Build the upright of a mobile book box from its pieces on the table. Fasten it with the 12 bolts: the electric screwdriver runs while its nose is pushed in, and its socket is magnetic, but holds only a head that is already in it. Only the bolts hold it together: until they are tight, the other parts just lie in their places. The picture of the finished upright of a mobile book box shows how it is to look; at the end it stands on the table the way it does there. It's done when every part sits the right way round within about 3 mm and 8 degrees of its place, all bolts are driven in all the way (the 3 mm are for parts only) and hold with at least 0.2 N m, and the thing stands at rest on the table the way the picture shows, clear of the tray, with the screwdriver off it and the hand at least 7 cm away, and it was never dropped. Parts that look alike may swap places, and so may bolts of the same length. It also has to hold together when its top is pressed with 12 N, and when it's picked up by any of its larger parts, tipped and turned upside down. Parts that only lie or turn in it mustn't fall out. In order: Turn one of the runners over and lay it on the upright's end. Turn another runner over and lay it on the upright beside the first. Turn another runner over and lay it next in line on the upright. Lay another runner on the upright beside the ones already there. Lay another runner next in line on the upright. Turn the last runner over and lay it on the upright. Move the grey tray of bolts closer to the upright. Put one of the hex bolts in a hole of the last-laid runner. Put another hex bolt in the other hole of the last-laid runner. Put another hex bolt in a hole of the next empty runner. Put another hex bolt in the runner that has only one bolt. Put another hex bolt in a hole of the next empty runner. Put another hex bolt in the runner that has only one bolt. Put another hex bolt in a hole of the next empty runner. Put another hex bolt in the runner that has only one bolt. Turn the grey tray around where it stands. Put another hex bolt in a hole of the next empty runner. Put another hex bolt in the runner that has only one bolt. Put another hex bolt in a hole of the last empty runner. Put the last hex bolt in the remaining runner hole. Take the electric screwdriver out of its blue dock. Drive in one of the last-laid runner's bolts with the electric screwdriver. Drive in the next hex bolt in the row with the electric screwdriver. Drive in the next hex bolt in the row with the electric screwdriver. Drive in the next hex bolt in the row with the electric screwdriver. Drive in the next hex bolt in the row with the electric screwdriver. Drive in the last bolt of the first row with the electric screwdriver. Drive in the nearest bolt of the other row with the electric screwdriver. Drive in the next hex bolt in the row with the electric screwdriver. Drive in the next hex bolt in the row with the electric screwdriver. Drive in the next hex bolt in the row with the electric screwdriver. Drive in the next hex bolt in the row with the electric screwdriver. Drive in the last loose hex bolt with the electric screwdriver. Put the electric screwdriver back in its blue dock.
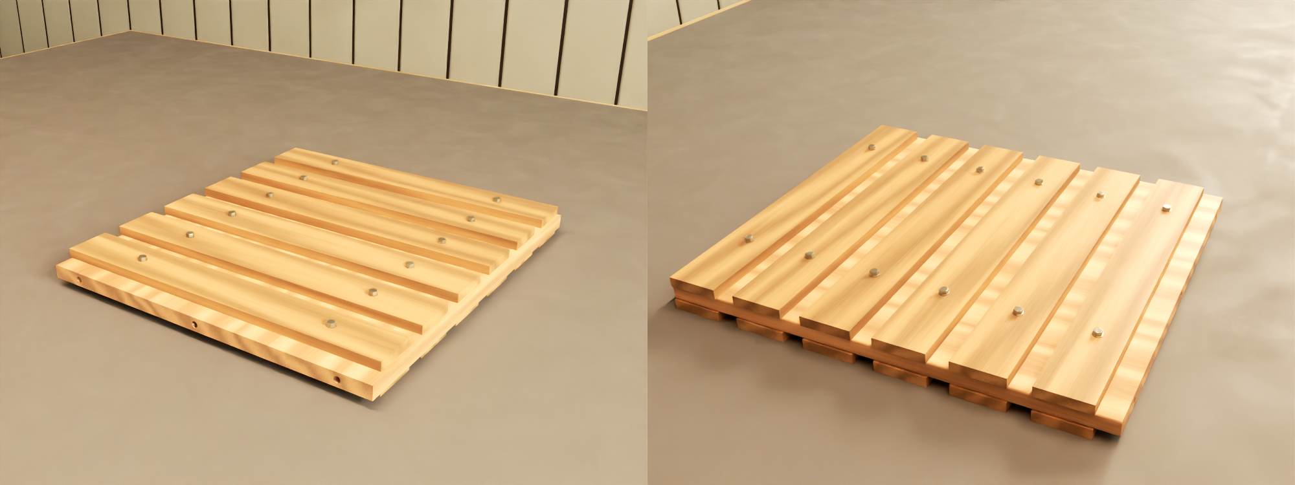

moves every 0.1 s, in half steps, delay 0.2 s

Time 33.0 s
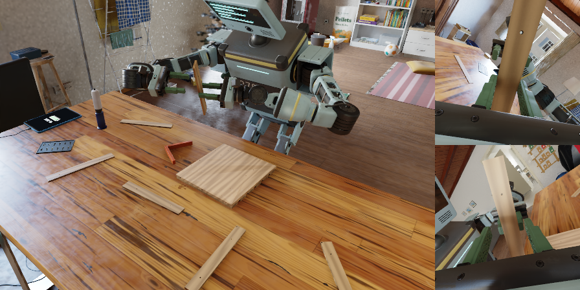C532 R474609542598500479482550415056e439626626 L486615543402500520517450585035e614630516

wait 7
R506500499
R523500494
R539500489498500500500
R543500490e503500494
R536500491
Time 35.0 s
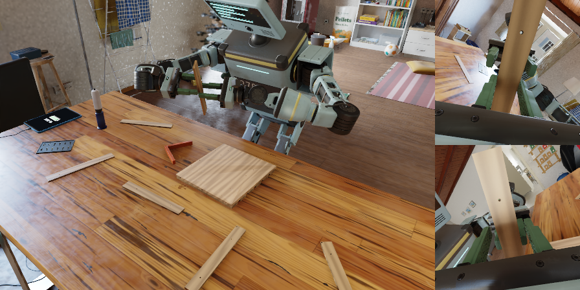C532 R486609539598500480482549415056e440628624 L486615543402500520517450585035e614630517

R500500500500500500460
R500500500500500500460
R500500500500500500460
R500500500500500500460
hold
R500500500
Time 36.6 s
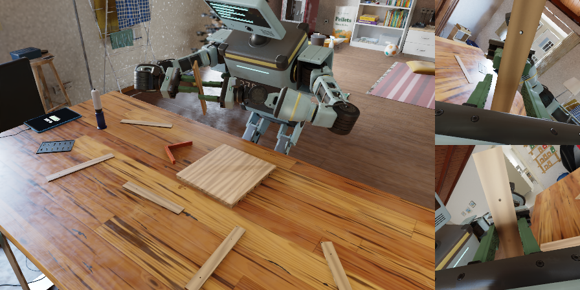C532 R486609539598500479482549415035e440628625 L486615543402500520517450585050e614630517

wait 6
R498500502 L504500499
R485500503 L521500496
R473500505 L542500492
R471498505 L559500489
R475498505 L568498486500502500500
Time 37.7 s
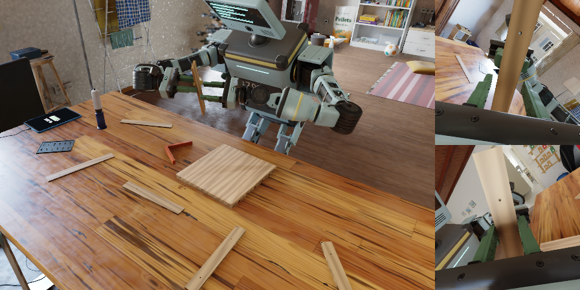C532 R482609539598500479482549415035e440627625 L490616542402500520517450585050e619628517

R479500504 L567500488
L557498488
R498500502 L544500492
L525500495
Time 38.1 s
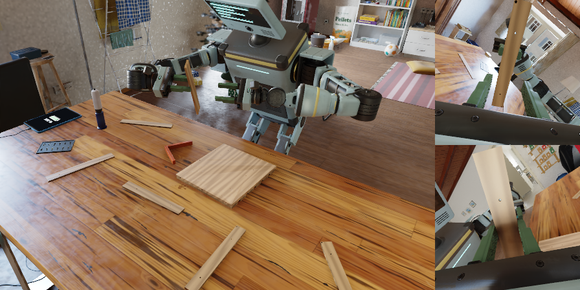C532 R478609540598500479482549415035e439627625 L504615539402500521518450585050e635613520

hold
hold
hold
R500500500
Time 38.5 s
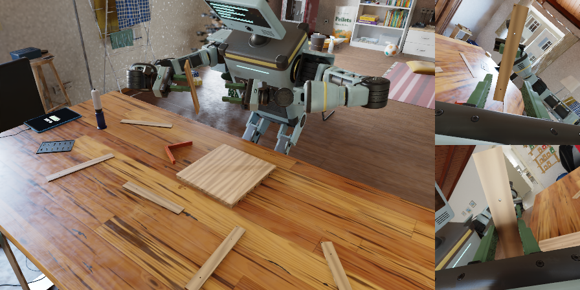C532 R478609540598500479482549415035e439627625 L508615538402500521518450585050e638608522

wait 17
R500502500
R506512503501500506500
R511524508503500515500
R516536511504500523500
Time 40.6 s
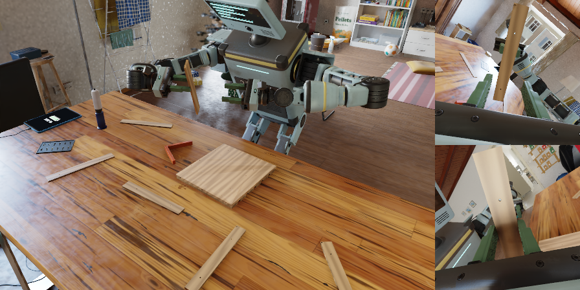C532 R478609540598500479482549415035e439627626 L507615538402500521518450585050e638608522

R520548514505500529500
R523554517506500532500
R523556517508500534500
R523558517507500536500
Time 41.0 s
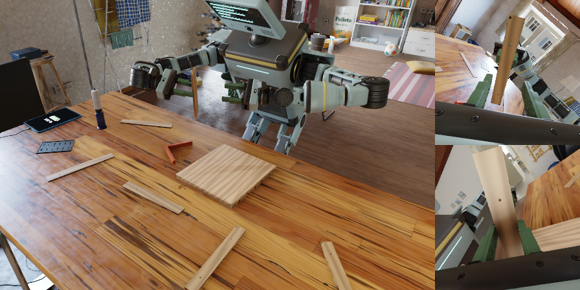C532 R482618543596519480473548416035e436625629 L507615538402500521518450585050e638608522

R523558517507500536500
R521556516506500534500e492476511
R519556516506498534500
R519556518508498534500
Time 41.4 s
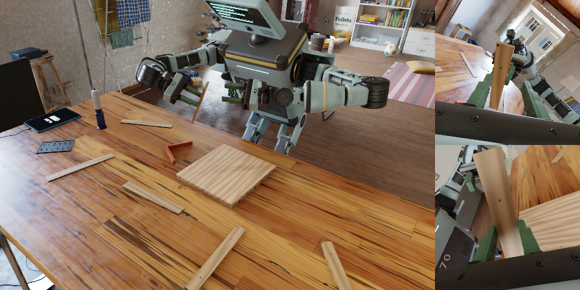C532 R487631547588544482461544419035e434622632 L507615538402500521518450585050e638608522

R521558518508500534500
R519554518506500536500
R519554516506500536500
R519552516508500534500
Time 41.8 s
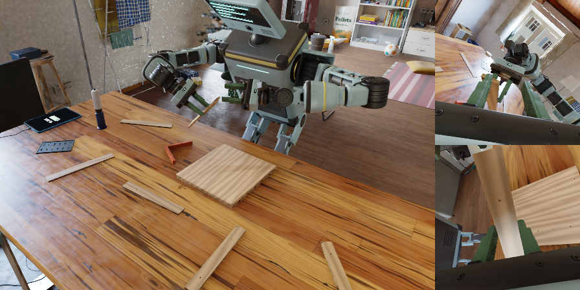C532 R492643550574566485451536421035e434618633 L507615538402500521518450585050e638608522

R519554518508500534500
R517552517506500536500
R519550518506500534500
R519550518508498534500e519470473
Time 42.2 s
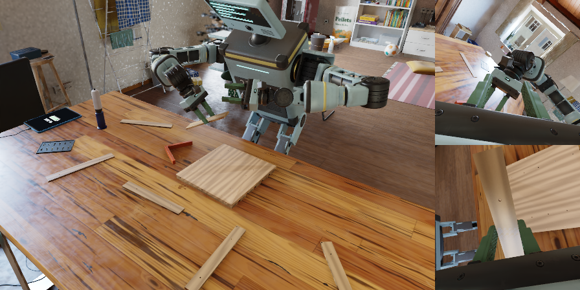C532 R496657555551585489442524422035e435613630 L507615538402500521518450585050e638608522

R517552517508498534500
R517550519507500536500
R517546519506500534500
R517548517508500532500
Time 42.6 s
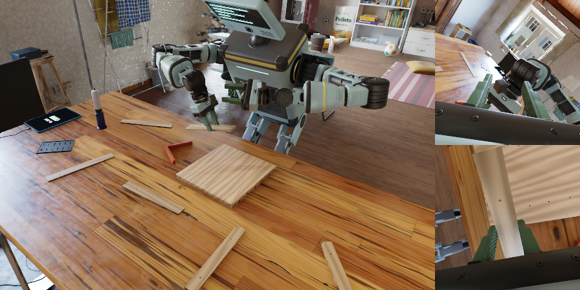C532 R500667558530595494438515423035e440607624 L507615538402500521518450585050e638608522

R517546515508500532500
R514536513505500527500
R508526510503498519500
R503514507
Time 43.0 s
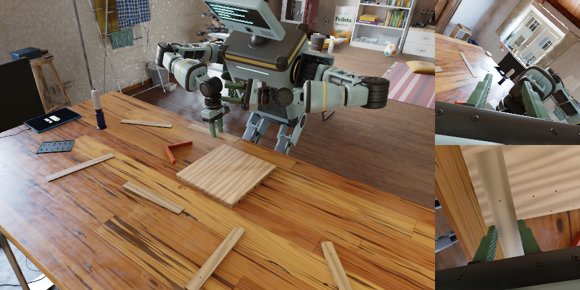C532 R503677562506600499436503423035e448605616 L507615538402500521518450585050e638608522

R502504502502500502500
hold
hold
hold
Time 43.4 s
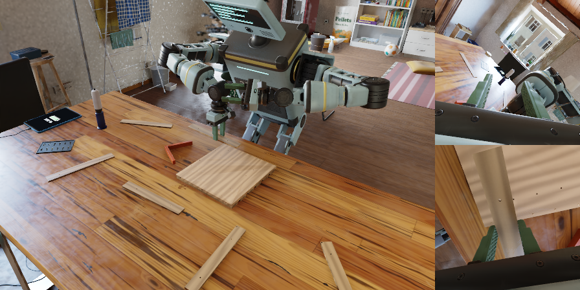C532 R504679563500600500436500423035e450605614 L507615538402500521518450585050e638608522

B500502500
B499506500
B498512500
B497518500
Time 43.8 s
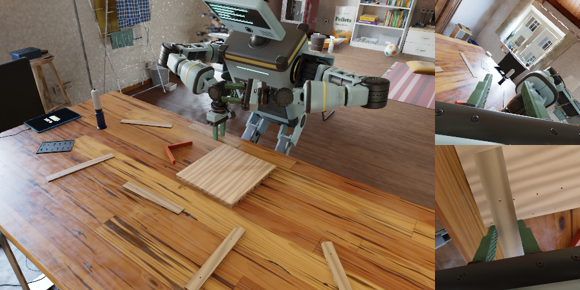C532 R505679562500600500436500423035e451605614 L508615538402500521518450585050e639608521

B497524500
B496528500
B495531500
B495534500
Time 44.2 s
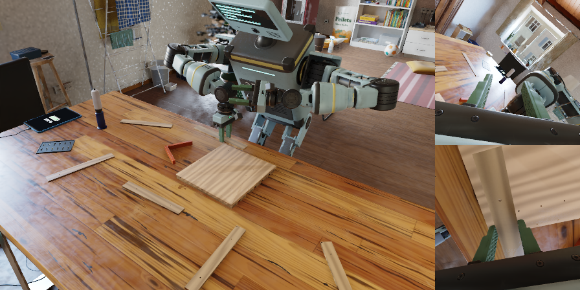C532 R515679557500600500436500423035e459605609 L518615532402500521518450585050e647608517

B495535500
B495535500
B495534500
B495532500
